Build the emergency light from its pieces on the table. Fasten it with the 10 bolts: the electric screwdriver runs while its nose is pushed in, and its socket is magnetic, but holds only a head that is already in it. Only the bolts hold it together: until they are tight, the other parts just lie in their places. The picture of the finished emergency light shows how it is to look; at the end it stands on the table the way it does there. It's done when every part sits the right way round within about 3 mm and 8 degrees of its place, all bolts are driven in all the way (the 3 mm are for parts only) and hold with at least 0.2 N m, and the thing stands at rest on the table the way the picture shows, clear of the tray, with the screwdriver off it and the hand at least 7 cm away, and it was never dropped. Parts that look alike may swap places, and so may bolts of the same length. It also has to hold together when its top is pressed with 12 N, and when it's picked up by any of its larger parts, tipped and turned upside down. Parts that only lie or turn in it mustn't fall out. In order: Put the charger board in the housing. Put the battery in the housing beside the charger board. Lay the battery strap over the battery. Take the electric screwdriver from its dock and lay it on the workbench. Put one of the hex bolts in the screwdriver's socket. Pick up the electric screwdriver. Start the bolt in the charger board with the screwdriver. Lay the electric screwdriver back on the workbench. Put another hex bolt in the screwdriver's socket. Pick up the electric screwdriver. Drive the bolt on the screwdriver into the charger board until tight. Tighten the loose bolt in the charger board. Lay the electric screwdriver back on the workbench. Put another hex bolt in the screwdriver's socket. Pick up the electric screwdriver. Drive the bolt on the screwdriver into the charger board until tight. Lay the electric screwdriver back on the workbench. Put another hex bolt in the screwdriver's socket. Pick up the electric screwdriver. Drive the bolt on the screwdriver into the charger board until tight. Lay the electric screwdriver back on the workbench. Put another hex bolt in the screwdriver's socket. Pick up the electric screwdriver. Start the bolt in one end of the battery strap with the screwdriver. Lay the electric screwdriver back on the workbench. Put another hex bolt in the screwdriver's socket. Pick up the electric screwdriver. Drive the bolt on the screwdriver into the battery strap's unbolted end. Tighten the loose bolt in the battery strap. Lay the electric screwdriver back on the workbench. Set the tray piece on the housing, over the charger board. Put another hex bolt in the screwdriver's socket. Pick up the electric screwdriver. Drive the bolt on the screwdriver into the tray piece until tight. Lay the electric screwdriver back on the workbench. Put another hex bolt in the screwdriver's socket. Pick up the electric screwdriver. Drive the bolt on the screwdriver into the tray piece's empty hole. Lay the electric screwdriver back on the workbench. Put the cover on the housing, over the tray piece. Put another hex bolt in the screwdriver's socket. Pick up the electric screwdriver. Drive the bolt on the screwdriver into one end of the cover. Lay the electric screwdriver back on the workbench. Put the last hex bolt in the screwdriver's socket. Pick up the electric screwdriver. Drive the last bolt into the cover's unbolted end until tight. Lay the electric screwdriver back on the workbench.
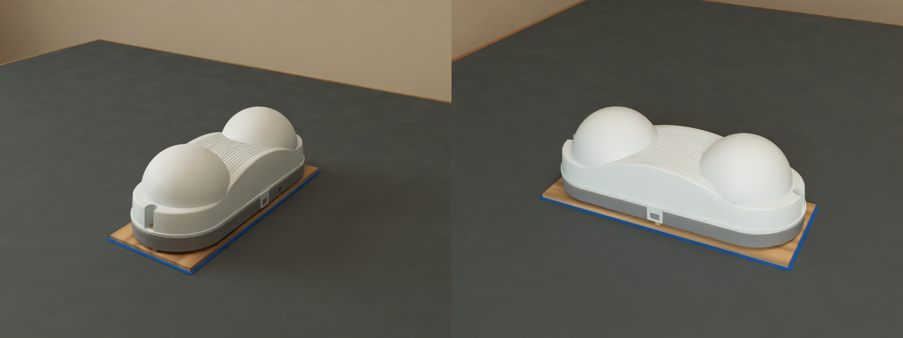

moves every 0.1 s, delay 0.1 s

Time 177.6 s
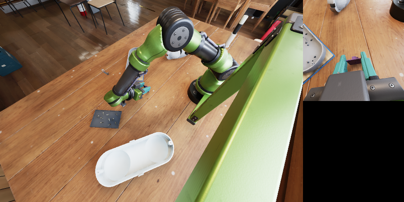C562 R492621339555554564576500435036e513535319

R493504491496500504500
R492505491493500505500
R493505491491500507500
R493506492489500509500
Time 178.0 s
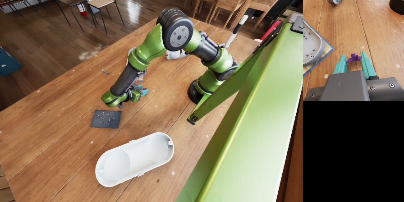C562 R489622335551561560576500435036e513535319

R493507493487500511500
R494507494487500511500
R495506494487500511500
R495505494486500511500
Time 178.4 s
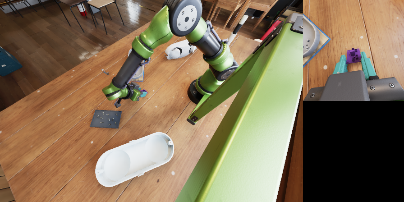C562 R486625332540579547576500435036e517529325

R496506494486500512500e512485520
R496506495486500512500
R496505495486500511500
R496505496487500511500
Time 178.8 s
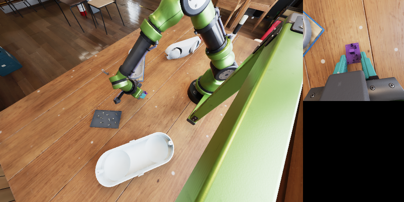C562 R484628330525592529576500435036e522522333

R496506496487500511500
R496506496487500511500
R496506497488500510500
R497505498491500508500
